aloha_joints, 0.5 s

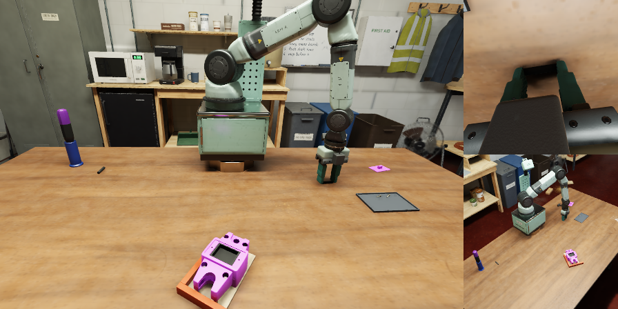R joints -66 56 -2 115 13 9 46, 174 341 778, 0 1 -100, 12 -99 -1, 43. Camera 877 -56 1187, -91 6 -41, 5 100 3
[-1.159, 0.971, -0.036, 2.016, 0.222, 0.155, 0.797, 0.45]

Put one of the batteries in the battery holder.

[-1.089, 0.886, -0.041, 2.080, 0.200, 0.179, 0.759, 0.38]
